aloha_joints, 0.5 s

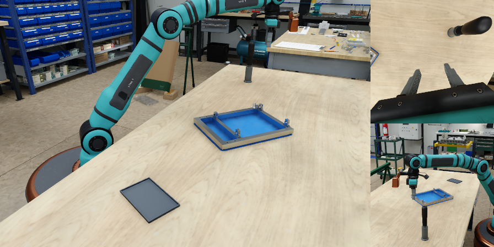R joints -41 31 52 0 96 30, 734 587 244, 0 0 -100, -19 98 0, 58. Base. Camera 826 -944 518, -30 85 -44, 94 33 0
[-0.716, 0.545, 0.908, 0.002, 1.679, 0.525, 0.53, 0.000, 0.000, 0.000]

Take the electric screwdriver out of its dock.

[-0.787, 0.537, 0.878, -0.002, 1.718, 0.173, 0.53, 0.000, 0.000, 0.000]
